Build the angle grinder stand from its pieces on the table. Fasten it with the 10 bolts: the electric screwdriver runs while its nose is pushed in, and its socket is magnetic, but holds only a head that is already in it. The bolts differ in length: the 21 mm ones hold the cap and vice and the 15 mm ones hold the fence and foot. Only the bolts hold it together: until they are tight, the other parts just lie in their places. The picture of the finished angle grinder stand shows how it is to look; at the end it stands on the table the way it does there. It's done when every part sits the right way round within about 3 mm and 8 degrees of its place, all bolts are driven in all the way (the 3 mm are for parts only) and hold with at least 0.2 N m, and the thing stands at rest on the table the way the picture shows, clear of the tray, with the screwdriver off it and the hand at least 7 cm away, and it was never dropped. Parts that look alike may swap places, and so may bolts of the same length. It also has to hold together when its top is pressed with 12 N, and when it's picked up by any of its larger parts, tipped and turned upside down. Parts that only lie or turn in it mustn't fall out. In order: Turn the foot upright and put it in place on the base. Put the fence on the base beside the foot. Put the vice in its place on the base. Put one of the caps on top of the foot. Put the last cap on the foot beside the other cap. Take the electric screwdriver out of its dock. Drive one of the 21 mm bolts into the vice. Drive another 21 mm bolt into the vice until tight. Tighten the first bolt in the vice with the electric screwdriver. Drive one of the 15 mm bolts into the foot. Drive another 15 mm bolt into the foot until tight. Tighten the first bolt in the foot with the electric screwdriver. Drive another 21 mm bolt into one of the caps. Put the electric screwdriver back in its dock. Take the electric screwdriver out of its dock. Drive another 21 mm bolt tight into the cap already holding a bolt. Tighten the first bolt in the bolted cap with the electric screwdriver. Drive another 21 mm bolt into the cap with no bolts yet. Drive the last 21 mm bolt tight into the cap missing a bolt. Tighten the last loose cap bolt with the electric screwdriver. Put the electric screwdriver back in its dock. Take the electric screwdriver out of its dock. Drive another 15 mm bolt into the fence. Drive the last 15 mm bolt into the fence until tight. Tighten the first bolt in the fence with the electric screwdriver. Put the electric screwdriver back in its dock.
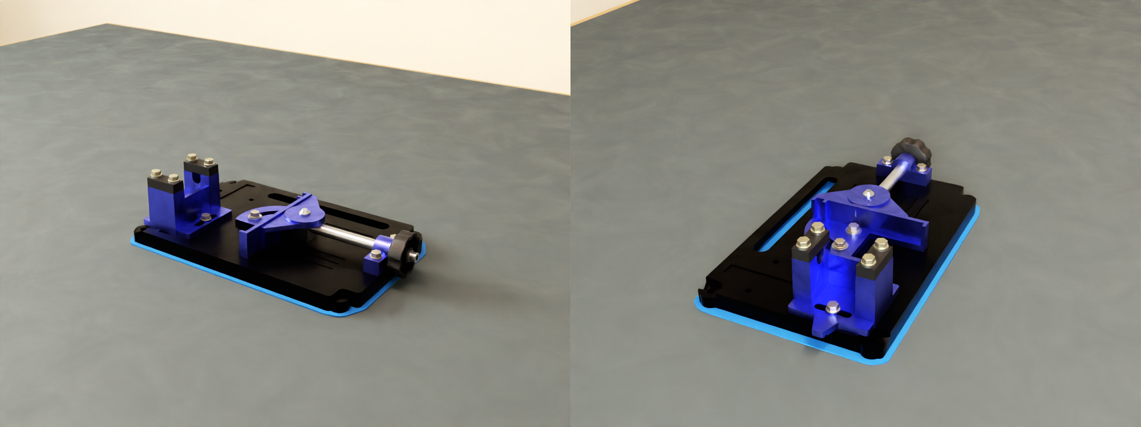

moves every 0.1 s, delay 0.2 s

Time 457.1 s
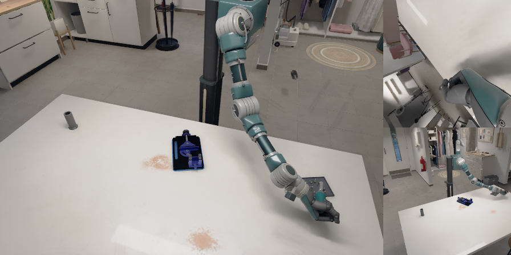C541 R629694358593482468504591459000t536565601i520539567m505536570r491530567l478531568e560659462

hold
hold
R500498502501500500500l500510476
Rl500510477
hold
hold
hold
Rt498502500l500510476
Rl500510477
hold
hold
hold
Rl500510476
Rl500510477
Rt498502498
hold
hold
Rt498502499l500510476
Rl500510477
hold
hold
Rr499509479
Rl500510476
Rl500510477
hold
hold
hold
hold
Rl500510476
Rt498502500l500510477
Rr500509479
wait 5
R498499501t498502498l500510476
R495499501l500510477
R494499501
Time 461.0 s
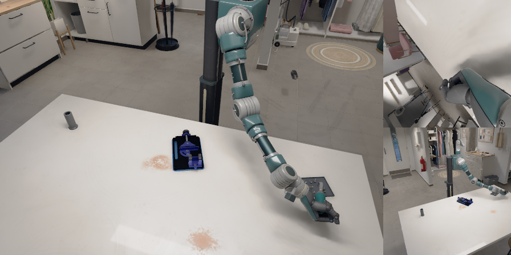C541 R629694358593481467504591459000t536565602i520539567m505536570r491530567l478531568e560659462

R493499502
R495499502l500510476
R497499502500501500500m500506484
R499499502l500510477
R500502502
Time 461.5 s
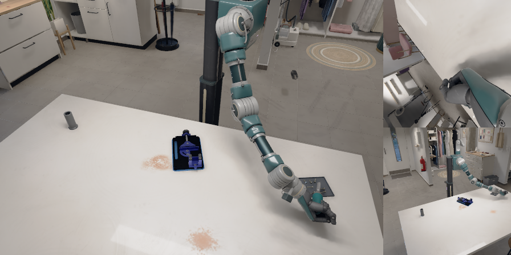C541 R627694358593481467504591459000t536566601i520539567m505536570r491530567l478531568e558660463

R500502502
R500502502
R500501502
R500501502t498501500
R500500502
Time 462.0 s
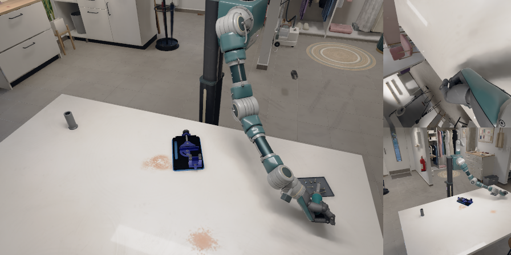C541 R627696358592481467504591458000t536566601i520539567m506536569r491530567l478531568e559660463

R500501502r499509480
R500501502
R500501501
R500500501
R500500502m500506485
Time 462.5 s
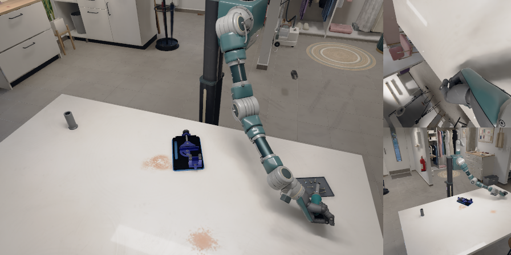C541 R627697359592481467504591458000t536565601i520539567m506536569r491530567l478531568e559659462

R500500502
R500501502
R500500501
R499501501
hold
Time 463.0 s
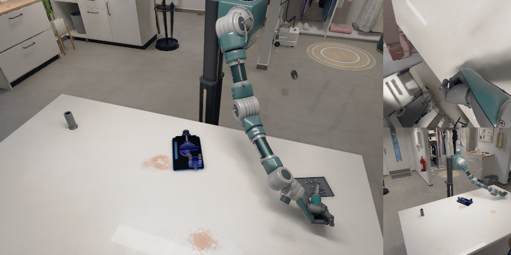C541 R627699359592481467504591458000t536565601i520539567m506536569r491530567l478531568e560659462

R500500501
R500498502r500509480
hold
hold
hold
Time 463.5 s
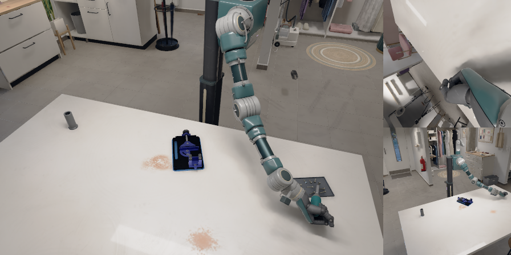C541 R627699358592481467504591459000t536565601i520539567m506536569r491530567l478531568e560659462

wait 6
Rt499502500
hold
hold
Ri499506492
hold
Rt498502498
hold
hold
hold
hold
R499499504501499500500
R498500507502499500500i500506491
R496500510503499500500
R495499512
R497499511
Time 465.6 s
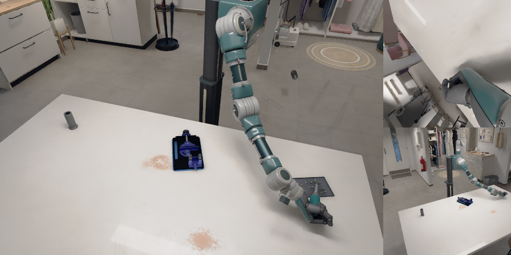C541 R626700360593481467505592460000t536566601i520539567m506536569r491530567l478531568e559660463

R501499509500500500500
R503499505
R503499503
R503498502t498501500l499510477
R503498503
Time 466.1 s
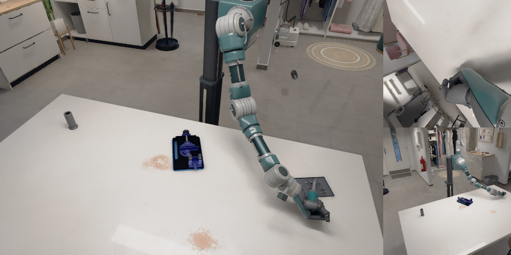C541 R626700364593481467505592460000t536566601i520539567m506536569r491530567l478531568e558662467

R503498503
R502499503l500510477
R501499503r499509480
R500499504501501501500
R491499507501507501500
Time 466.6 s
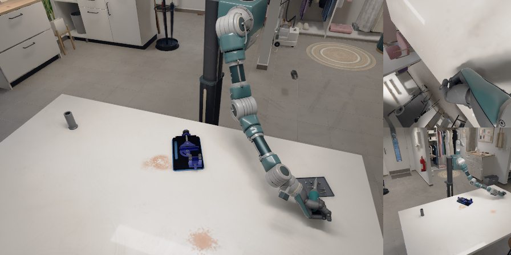C541 R628700364593481467505592460000t536565602i520539567m506536569r491530567l478530568e558663467

R481498511500513500500m499506485
R474499514500517500500
R473499515500519500500
R476499516500519500500t498501499
R479500518500518500500m500506485
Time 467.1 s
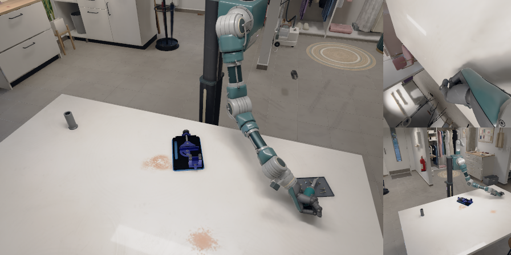C541 R618700368584481448496592460000t536565602i520539567m505536569r491530567l478530568e556670482

R481500519500518500500
R482500520500518500500e525502538
R488499515500513500500t498501500l500510477
hold
hold
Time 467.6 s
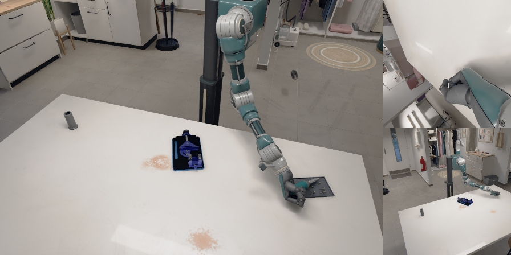C541 R609700376566481427485592463000t536565601i520539567m505536569r491530567l478530568e565673501

hold
hold
hold
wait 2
Rr500510481l501511477
hold
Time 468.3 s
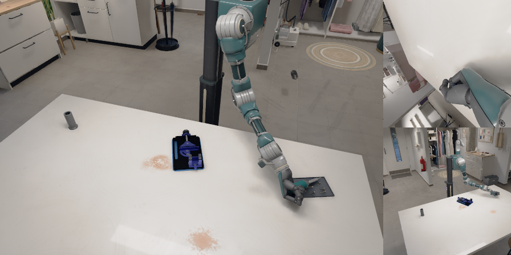C541 R608700376565481426485592463000t536565601i520539567m505536569r491530567l478530568e566673501

hold
Rm500506485
hold
Rt498502500l500510477
hold
R498499503500502501500
R494498509500507501500e511497512
R492497515500510501500
R494497514500509501500i500505490
R499498510500506500500l499510477e513496511
R501498504t498502499
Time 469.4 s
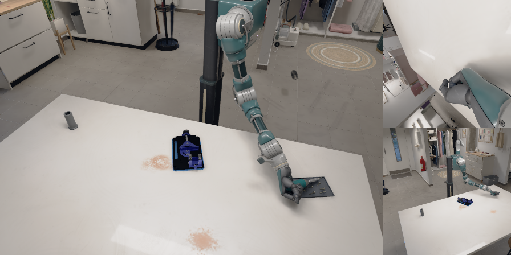C541 R606700379558481421481591464000t536565602i520539567m505536569r491530567l478530568e571671508

hold
R500498501r499510481
Rt498502498
hold
hold
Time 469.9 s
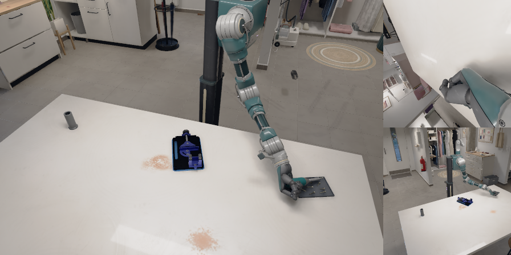C541 R606700381555481419480591464000t536565602i520539567m505536569r491530567l478530568e572671509

hold
hold
Rl500510477
hold
hold
hold
hold
Rt499501500
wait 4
R500498501e498501498
R501498501l501511477
R501498501e497501498
R502498501
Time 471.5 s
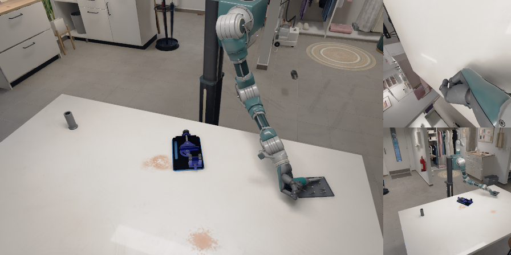C541 R606700381555481419480591464000t536565602i520539567m505536569r491530567l478530568e572672509

R501498502e497501498
R501498502
R500498502l500510477
R501499502e497501498
hold
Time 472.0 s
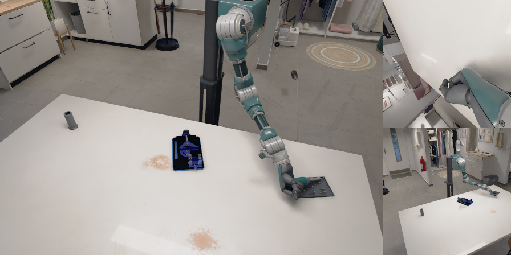C541 R607699381555480419480591464000t536565602i520539567m505536569r491530567l479530568e570672509

Re496501497
R502499502
Rl499510477e498501498
R501499502501501499500
R500499501
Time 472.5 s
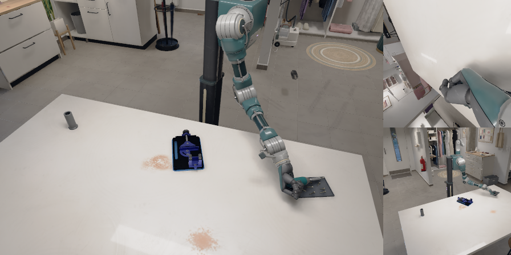C541 R607699381555481419480591464000t536565602i520539567m505536569r491530567l478530568e568673509

R500498501t498502499
R500498501501500500500
R500498501m500506486
hold
Rr499510481
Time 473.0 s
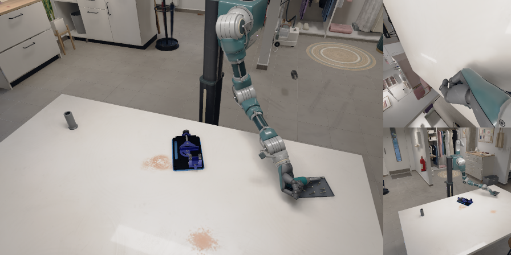C541 R607700381555481419479591465000t536565602i520539567m505536569r491530567l478530568e568673509

hold
Rl500511477
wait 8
R500498501500501499500
R501498500
R502498499501501499500
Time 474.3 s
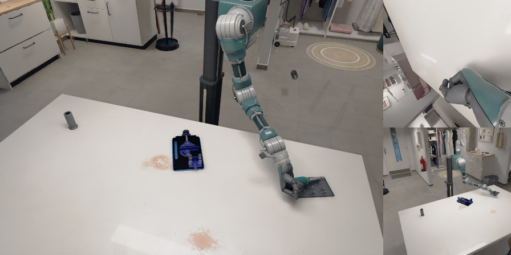C541 R607699381555481419480591464000t536565602i520539567m506536569r491530567l478530568e568673509

R503498499
R502498499
R502498499e498500495
R502499499
R502501500
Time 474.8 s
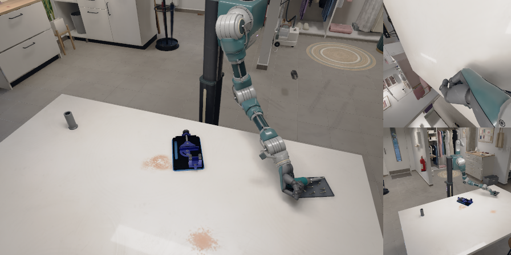C541 R607699380555481419480591465000t536565602i520539567m506536569r491530567l478530568e567673507

R501503500502502500500e503499497
R501506500508504502500e511496497
R499508500514507505500e520493496
R499509501518509507500e523492494
R498508501519509508500e517493490
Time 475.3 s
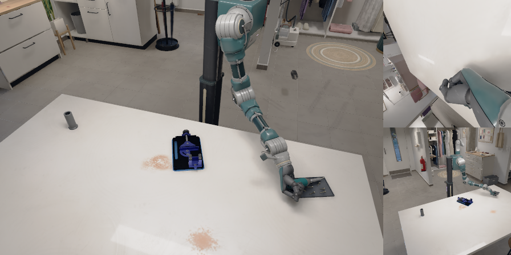C541 R607702379553490416476593474000t536565602i520539567m506536569r491530567l478530568e568672505

R497508502518509508500e511494485
R497508502518509508500e505495481
R497508503519509508500e501496478
R498508504519509508500e499496474
R497508505518509508500e501494474
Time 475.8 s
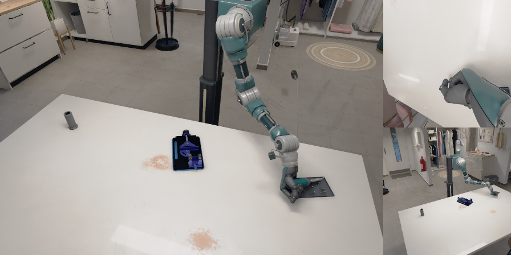C541 R605708379542524412462592507000t536565602i520539567m506536569r491530567l478530568e571671498

R497508506518509508500m499506486
R497507507519508508500
R497507507519508508500
R496506508519508508500e522482477
R496506509519509508500e525479478
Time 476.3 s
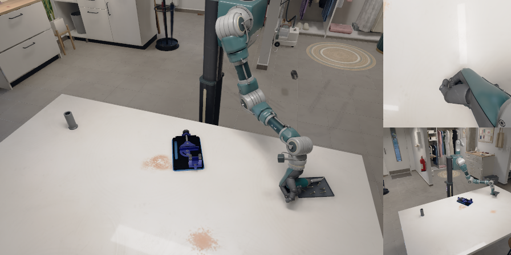C541 R602712381527551419454581536000t536565602i520539567m505536569r491530567l478530568e573668489

R496505510519508509500e525476476
R497503509517507508500e521477477
R499499506508503504500l499511477
R502495503500500500500r499510482
R503493501495499498500m500506486
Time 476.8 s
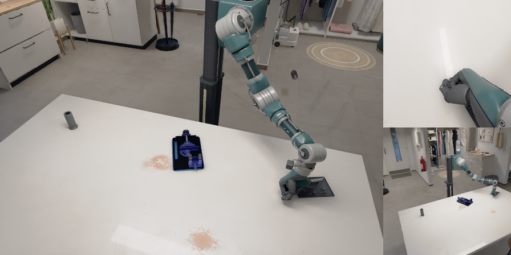C541 R600716384510575435451561562000t536565602i520539567m505536569r491530567l478530567e585658478

R502492500495498498500
R498493500497499498500
R495494500
R493493503l500511477
R493491507
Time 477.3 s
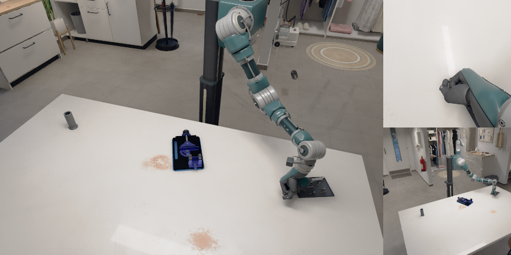C541 R600713383514571430451566557000t536565602i520539567m505536569r491530567l478529567e584659481

R494492510t498501499
R495495510e494504506
R496497508
R497497505e492504501
Ri500506491
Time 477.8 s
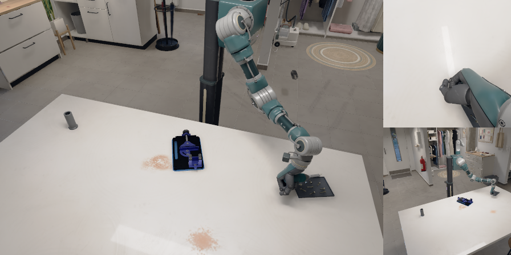C541 R597711387513570430451566557000t536565601i520539567m505536569r491530567l478530567e583662484

R499498502
hold
hold
Rl499511477
Rt498501500
hold
hold
hold
Rm500506486
hold
Rt499502500
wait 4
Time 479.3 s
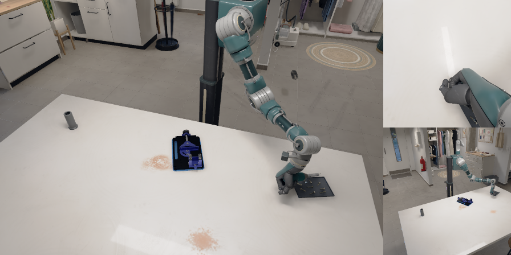C541 R597711387513571430451566557000t536565602i520539567m505536569r491530567l478530567e581663485

Rl500511477
hold
Rt498502498
hold
hold
hold
hold
hold
hold
hold
hold
Rl499511477
Ri499506490r499510483
hold
Rt499501500
hold
hold
hold
hold
hold
hold
hold
hold
hold
Rt498502499l500511477
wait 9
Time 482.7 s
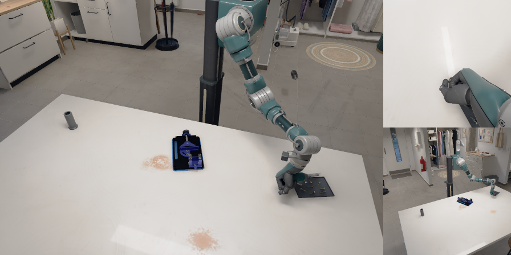C541 R597711387513571430451566557000t535565602i520539567m505536569r491530567l478530567e581663485

hold
hold
Ri500505490
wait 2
Rl499511477
hold
Rt499502498
hold
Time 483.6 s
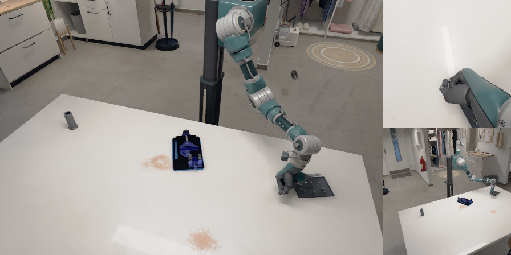C541 R597711387513571430451566557000t536565602i520539567m505536569r491530567l478529567e581663485

hold
hold
hold
Rt498501500
hold
hold
hold
hold
hold
Rl500511477
hold
hold
Rt499501500
hold
hold
hold
hold
hold
hold
hold
Rl499511477
hold
hold
Ri499506490
Rt498502499
hold
hold
hold
hold
hold
hold
hold
Rl500511477
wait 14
Rt499503499l499511477
hold
hold
hold
hold
hold
Rt498502498i500505490
Rm501506486
hold
hold
hold
Rm500506486l500511477
hold
hold
hold
hold
hold
Rm499506486
Rl499511477
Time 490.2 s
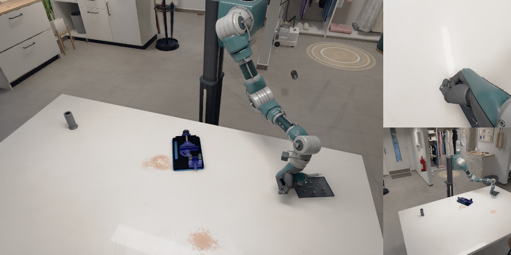C541 R597711387513571430451566557000t536566601i520539567m505536569r491530567l478529567e581663485

hold
Rt499501500
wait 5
Rt498501499
hold
Rr499510484
Rm500506486
hold
hold
hold
Ri499506490
R500494502l500511477
R500489502
R500482502t499502500
R500477501
R501473501
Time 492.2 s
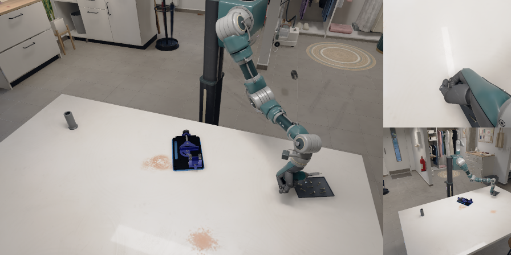C541 R596707387513571430451566557000t536565601i520539567m505536569r491530567l478529567e582662485

R501473501r499510483
R500478502
R500484502
R500491502
Rt498502498
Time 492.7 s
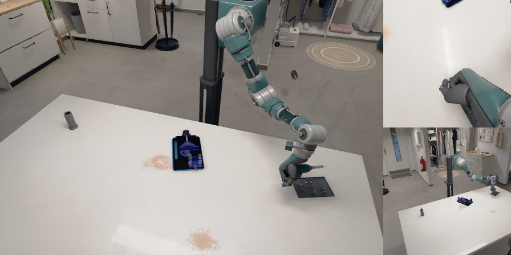C541 R597696387513571430451566557000t536565602i520539567m505536569r491530567l479529567e584661484

R499498501l499511477
hold
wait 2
B499500500
B491501500
B479503500
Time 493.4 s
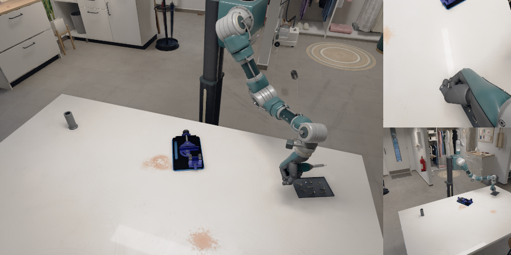C541 R597696387513571430451566557000t535566601i520539567m505536569r491530567l478529567e585660484

Ri500506490 B465506500
B453508500
B443509500
Rt499501500 B436509500
B433510501
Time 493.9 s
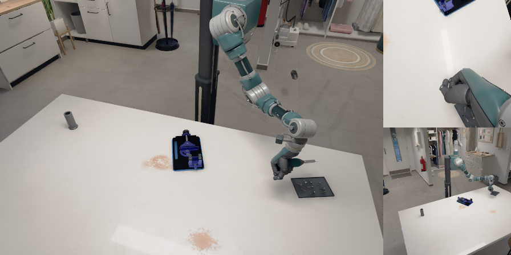C541 R585696397513571430451566557000t535566601i520539567m505536569r491530567l478529567e571661497

B433510501
B436510501
Rl500511477 B443509500
B452508500
B463506500
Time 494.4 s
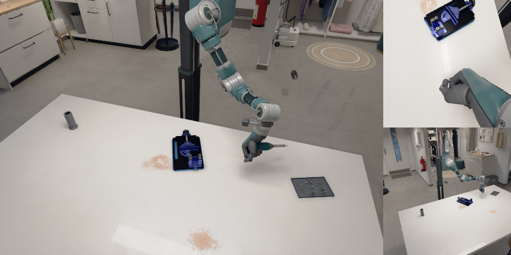C541 R560696420513571430451566557000t536565602i520539567m505536569r491530567l478529567e546660518

B475504500
B488501500
hold
hold
hold
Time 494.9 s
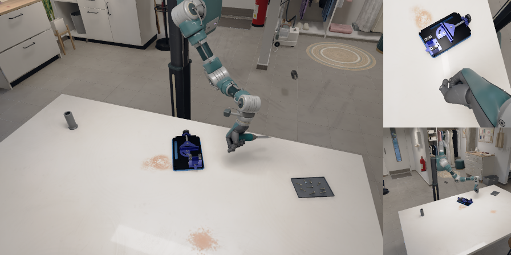C541 R549695429514570430451566557000t536565602i520539567m505536569r491530567l479529567e537660525

hold
Rl499511477
hold
Rt498502499
hold
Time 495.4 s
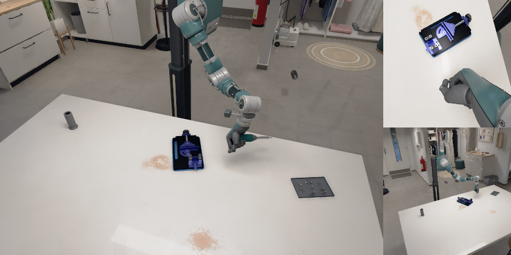C541 R550696429513571430451566557000t536565602i520539567m505536569r491530567l478529567e537660525

Rm501506486
hold
hold
hold
Rm500506486
hold
hold
hold
hold
Rm499506486
hold
hold
Rl500511477
hold
hold
hold
Ri500505490
hold
Rr499510482
hold
Rl499511477
Rm500506486
Rt499502498
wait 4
